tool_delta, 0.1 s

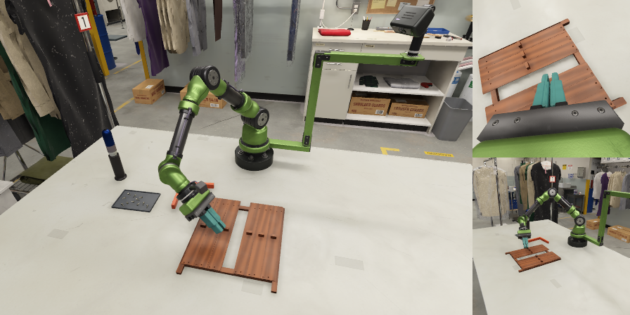R -62 622 551, 63 69 -34, -47 0 -88, 6. Camera 691, -1 56 83, 100 2 0

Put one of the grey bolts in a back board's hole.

R538507540506514495494
